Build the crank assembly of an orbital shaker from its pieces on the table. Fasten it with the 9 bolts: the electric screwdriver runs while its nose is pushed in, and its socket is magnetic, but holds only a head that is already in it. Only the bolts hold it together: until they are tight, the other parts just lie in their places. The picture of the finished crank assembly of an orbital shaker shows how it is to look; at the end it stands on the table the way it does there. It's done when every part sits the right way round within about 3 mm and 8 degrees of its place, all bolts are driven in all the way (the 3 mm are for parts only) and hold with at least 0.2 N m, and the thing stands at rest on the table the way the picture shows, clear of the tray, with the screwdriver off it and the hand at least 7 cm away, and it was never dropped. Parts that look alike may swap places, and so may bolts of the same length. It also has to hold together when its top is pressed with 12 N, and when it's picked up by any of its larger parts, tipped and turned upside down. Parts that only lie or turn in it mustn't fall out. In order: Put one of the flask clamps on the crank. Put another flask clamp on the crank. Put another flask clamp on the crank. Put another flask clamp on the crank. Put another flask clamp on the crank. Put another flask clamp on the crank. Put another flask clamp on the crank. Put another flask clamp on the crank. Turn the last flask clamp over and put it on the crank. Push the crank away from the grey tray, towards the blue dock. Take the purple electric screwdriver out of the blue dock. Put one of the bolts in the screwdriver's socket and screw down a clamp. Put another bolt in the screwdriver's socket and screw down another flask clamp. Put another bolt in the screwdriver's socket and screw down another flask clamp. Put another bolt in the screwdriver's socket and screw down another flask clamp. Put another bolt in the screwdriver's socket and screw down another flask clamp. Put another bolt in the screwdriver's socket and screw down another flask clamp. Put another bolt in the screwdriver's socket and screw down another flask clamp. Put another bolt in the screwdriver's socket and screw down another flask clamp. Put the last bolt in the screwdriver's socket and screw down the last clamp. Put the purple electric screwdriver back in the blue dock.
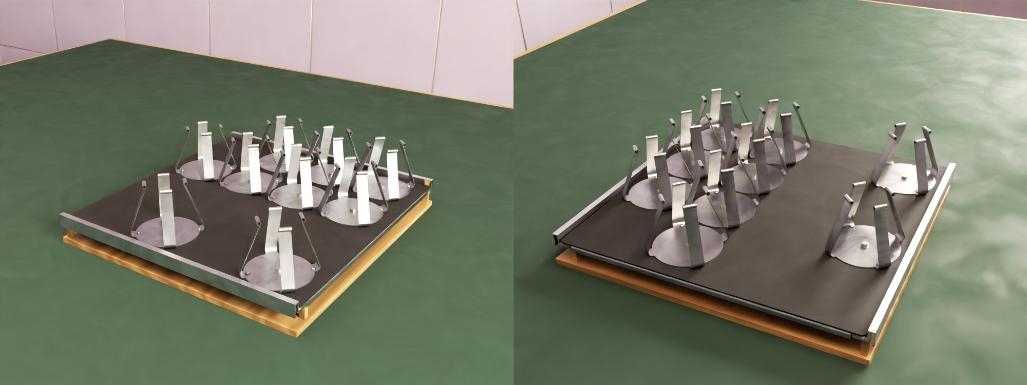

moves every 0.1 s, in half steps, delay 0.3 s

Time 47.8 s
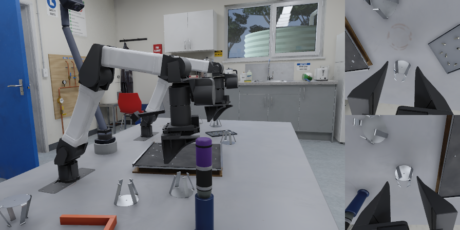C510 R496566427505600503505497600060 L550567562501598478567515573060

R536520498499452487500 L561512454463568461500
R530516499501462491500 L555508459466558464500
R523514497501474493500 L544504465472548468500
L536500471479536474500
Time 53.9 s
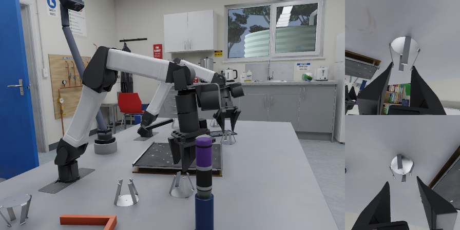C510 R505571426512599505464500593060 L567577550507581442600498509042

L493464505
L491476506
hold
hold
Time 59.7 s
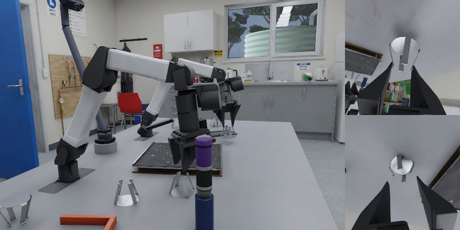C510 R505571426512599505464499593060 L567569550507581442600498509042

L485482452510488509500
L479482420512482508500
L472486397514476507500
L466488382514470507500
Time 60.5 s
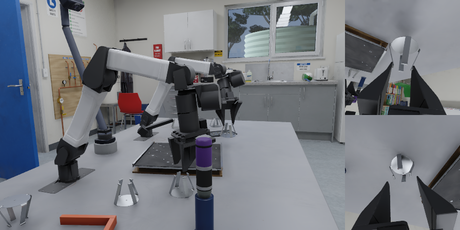C510 R505571426512599505464500593060 L563565534508584447599499512042

L447490383503460501500
L442488383500460500500
L439488385496460500500
L436488390493460499500
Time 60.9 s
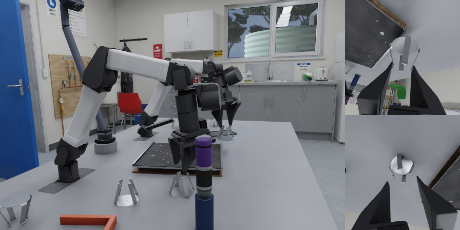C510 R505571426512599505464500593060 L555562514513586451597499524042

L437492396491462499500
L442500409491466499500
L451510425491468499500
L467520449491474499500
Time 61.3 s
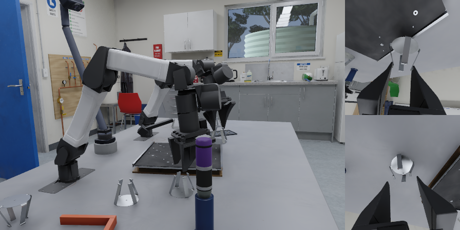C510 R505571426512599505464500593060 L544560496519586453593500536042

L485524467
L499524481492486497500
L507512484
L509502486
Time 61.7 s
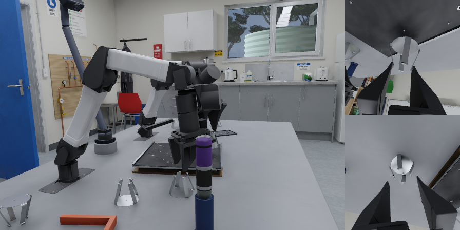C510 R505571426512599505464500593060 L534561484524585452588501547042

hold
hold
hold
hold
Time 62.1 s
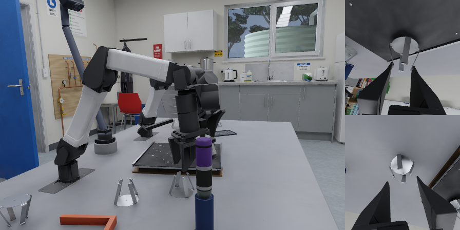C510 R505571426512599505464500593060 L533566483526585453586502551042

hold
hold
hold
hold
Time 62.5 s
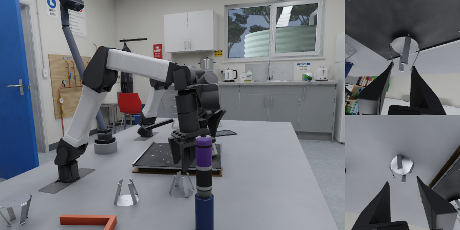C510 R505571426512599505464499593060 L534566482527584452586502551042

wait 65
L504496494
L506502493
L510506492
L511510489
L511512489
L509510490
hold
hold
hold
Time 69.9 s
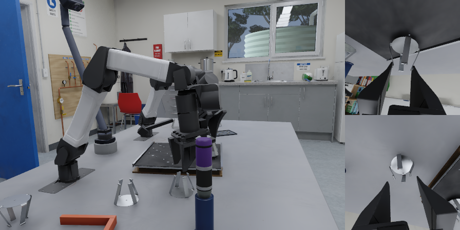C510 R505571426512599505464499593060 L534567481527583452586502551042

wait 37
L506502493
L507504491
L509506490
hold
hold
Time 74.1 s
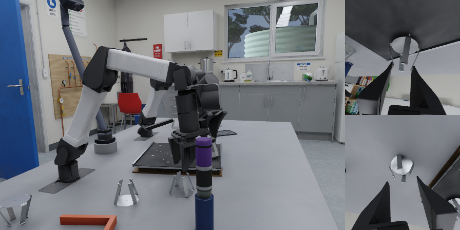C510 R505571426512599505464499593060 L535568481527583452586502551042

hold
hold
hold
hold
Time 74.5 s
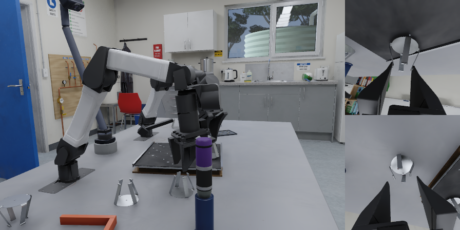C510 R505571426512599505464499593060 L535569480527583452586502552042

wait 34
L505500496
L504498499
L502496499
hold
L504494499
hold
hold
hold
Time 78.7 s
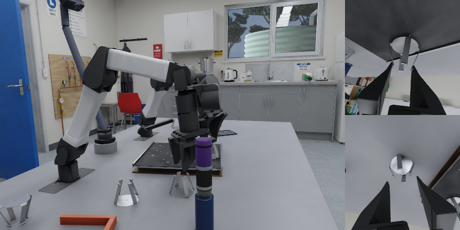C510 R505571426512599505464499593060 L535569480527584452586502552042

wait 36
L503492497
L500492496
L500496496
L501498497
hold
hold
L503494497
hold
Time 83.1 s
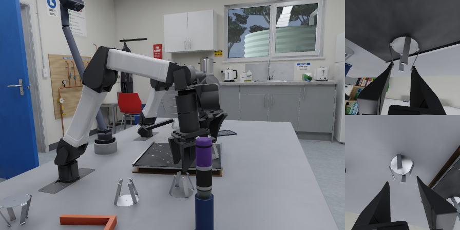C510 R505571426512599505464499593060 L535569481527584452586502551042

hold
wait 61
L503494497497498499514
R504504500
R506510500
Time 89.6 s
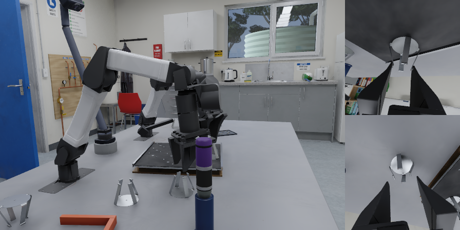C510 R505571426512599505464499593060 L535570481527583452586502551042

R505522496 L503492497499498498500
R504534494499500498500 L502488499
R505538496 L498482501501498502500
R509536496 L495480509502496506503
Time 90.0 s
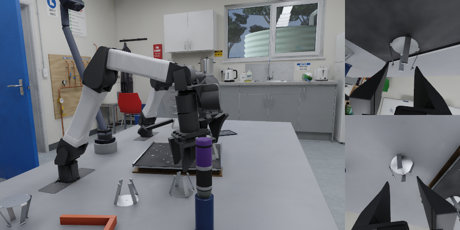C510 R505572426512599505464500593060 L535570481527583452586502551056

R512528497499500496500 L496470527503486512500
R512520497499500496477 L496470553505472517500
L495474590507450527500
L497478622506430536500
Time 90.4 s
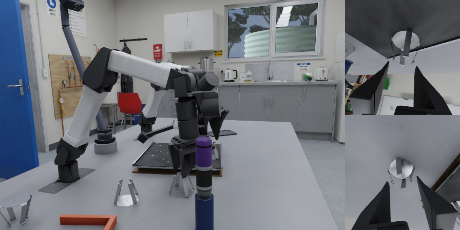C510 R504577426511599505464499593060 L535566480528582451585502552056

R504504499500500500500 L493490643506412543500
R500500500 L486500652505400545500
R500490500500500500492 L476502650505392545500
R500476500 L470502646504388543500
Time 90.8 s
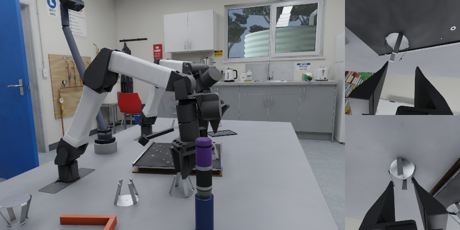C510 R505578426512599505464500593042 L536562492528586458572510568059

R500462500 L465504643504384542500
R497454499500500500500 L459508646505382539500
R492456501 L450510645506380536500
R488464503 L447514642507378534500
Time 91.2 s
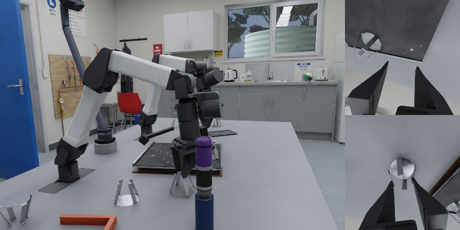C510 R505576426513599505464500593042 L535562515526593474529519594059

R488474503 L445516632508382531500
L444520619507388529500
L448522601507400523500
L452520584507412519500
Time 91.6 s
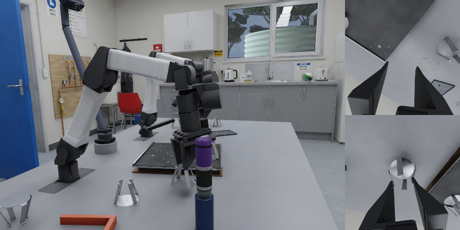C510 R506571425514599504464501593042 L528564537520597489473516595059

L457518571510424515500
L463516562511434511500
L466514555510442509500
L467512548507450508500
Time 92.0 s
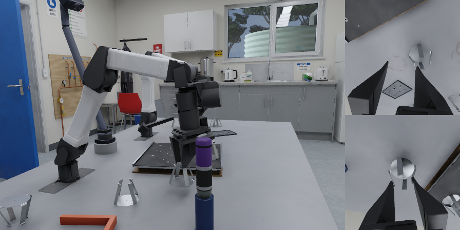C510 R505570426512599505464500593042 L520567552510599500431507572059

L476510536507460506500
L480508525506470504500
L489504515
hold
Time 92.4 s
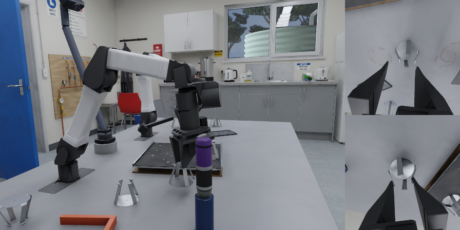C510 R505570426512599505464500593042 L515569560505600506415501552059

hold
hold
hold
hold
